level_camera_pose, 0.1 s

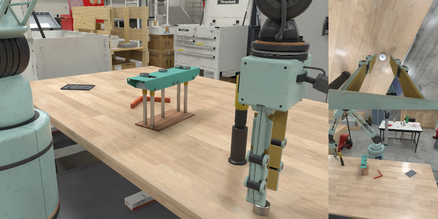R 188 309 526, 0 100 0, -61 0 -79, 56. Base. Camera 371, 0 30 96, 100 0 0
R547577381500600500439500421056 B500500500

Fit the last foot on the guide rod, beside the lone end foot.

hold
